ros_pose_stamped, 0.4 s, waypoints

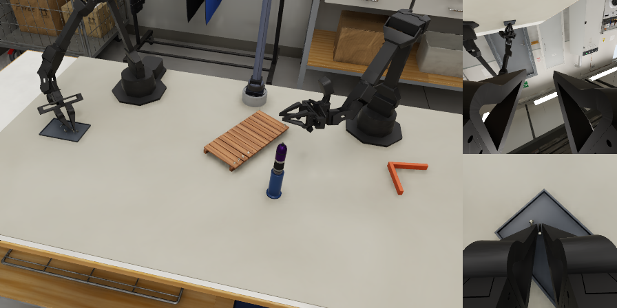R 365 -599 18, 38 46 -80, 76 -65 -2, 6. L 333 134 196, 34 -94 1, 91 33 26, 36. Camera 1261 138 887, -72 -12 -69, -21 98 4
right_pose: {position: {x: 0.3652, y: -0.5985, z: 0.0177}, orientation: {x: -0.863, y: -0.394, z: -0.284, w: 0.139}}
right_gripper: {position: 0.0061}
left_pose: {position: {x: 0.3332, y: 0.1337, z: 0.1957}, orientation: {x: 0.477, y: 0.520, z: -0.328, w: 0.628}}
left_gripper: {position: 0.0355}

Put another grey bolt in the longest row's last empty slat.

right_pose: {position: {x: 0.3654, y: -0.5854, z: 0.0457}, orientation: {x: -0.850, y: -0.424, z: -0.288, w: 0.123}}
right_gripper: {position: 0.0014}
left_pose: {position: {x: 0.3331, y: 0.1336, z: 0.1958}, orientation: {x: 0.477, y: 0.519, z: -0.329, w: 0.629}}
